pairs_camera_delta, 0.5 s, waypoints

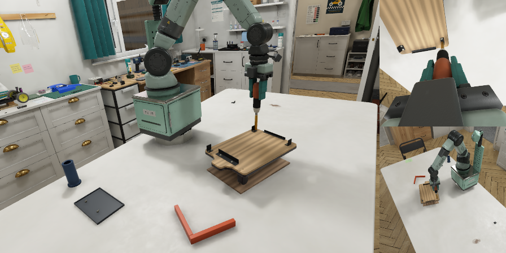R 264 -122 898, 8 91 41, -58 -29 76, 34. Camera 517, -8 -91 -41

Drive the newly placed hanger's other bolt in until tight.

position x=+0 y=-2 z=-1 rotation rx=+0.1 ry=+0.0 rz=-0.1 grip=-10
